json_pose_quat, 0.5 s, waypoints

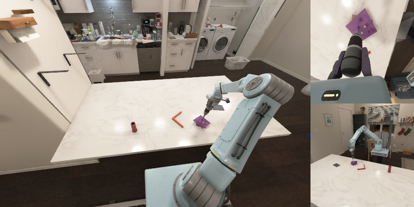R 526 -321 966, 0 0 -100, -100 -4 0, 38. Base. Camera 20 176 1570, 71 -8 -70, -12 -99 0
{"arm": {"position": [0.526, -0.321, 0.966], "rotation": [0.000, -0.720, 0.694, -0.002], "gripper": 0.038}, "base": [0.000, 0.000, 0.000]}

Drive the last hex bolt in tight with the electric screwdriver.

{"arm": {"position": [0.516, -0.322, 0.958], "rotation": [0.019, -0.720, 0.693, -0.023], "gripper": 0.028}}
